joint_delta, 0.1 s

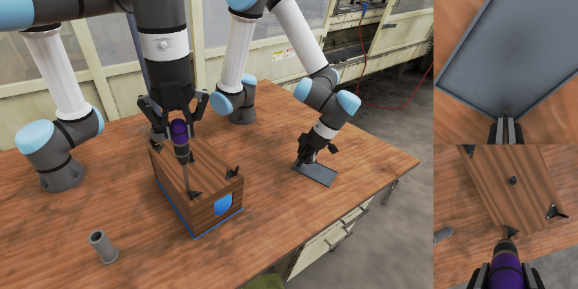R joints 25 7 79 86 90 45, 495 -70 1131, 0 0 -100, 34 94 0, 34. L joints -21 11 126 122 79 -145, 484 392 798, -17 -28 -95, 85 -53 0, 2. Camera 861 -183 1394, -67 38 -64, 50 87 -2

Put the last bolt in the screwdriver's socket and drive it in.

R500499504504499500490 L499505501506500499504
